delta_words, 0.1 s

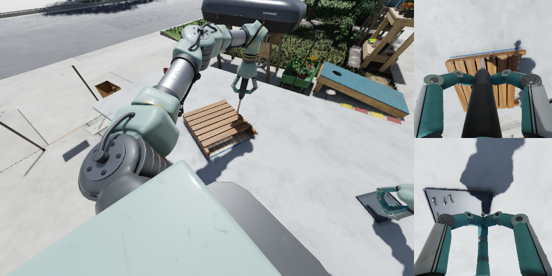R 637 544 123, 0 100 3, -97 -1 26, 0, tips 0 -8 132, 7 4 132, -7 4 133. L 181 399 635, 0 100 1, 77 0 -63, 29, tips 0 22 132, 19 -14 133, -19 -11 132. Base. Head 50 50. Camera 1353, 0 77 63, 100 0 0

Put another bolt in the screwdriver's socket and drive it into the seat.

R left 19 up 11 away 5 tipaway 6 ccw 14 tipleft 1t500502499i496495495m505497497 L left 2 up 7 away 1 tipaway 0 close 1t500499499i500500499m500499500 B500500500 E499500
